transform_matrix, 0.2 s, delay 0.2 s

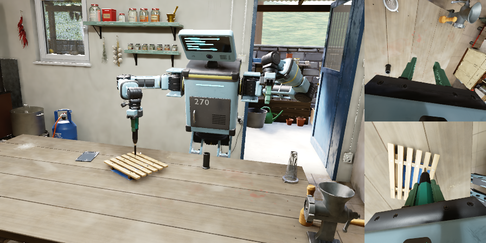R 398 -389 209, 0 0 -100, -100 7 0, 29. L 457 330 441, 42 0 -91, 91 0 42, 44. Base. Camera 1877 246 691, -94 -22 -26, -24 97 3
right matrix: -0.066 -0.998 0.001 0.398 -0.998 0.066 -0.001 -0.389 0.001 -0.001 -1.000 0.209; gripper: 0.029
left matrix: 0.002 0.907 0.421 0.457 1.000 -0.002 -0.001 0.330 0.000 0.421 -0.907 0.441; gripper: 0.044
base: 0.000 0.000 0.000

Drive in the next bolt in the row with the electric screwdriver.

right matrix: -0.066 -0.998 0.002 0.398 -0.998 0.066 0.000 -0.389 0.000 -0.002 -1.000 0.200; gripper: 0.000
